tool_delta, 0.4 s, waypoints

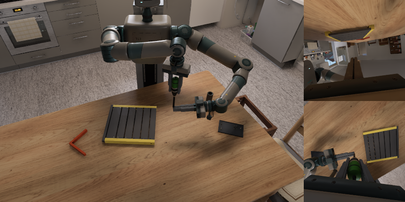R 107 799 875, 0 100 0, -93 0 38, 37. L 117 946 876, -99 12 3, -3 0 -100, 2. Base. Camera 1114, -1 71 71, 100 2 0

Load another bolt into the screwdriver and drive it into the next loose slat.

R500500502500499501490 L502500501500499500498 B500500500
